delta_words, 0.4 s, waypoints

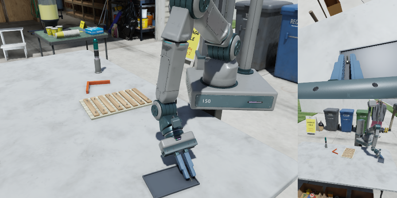R 122 536 564, 32 62 -72, -94 11 -32, 11. Base. Camera 556, 0 44 90, 100 0 0

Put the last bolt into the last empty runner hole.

R down 1 tipaway 0 B500500500
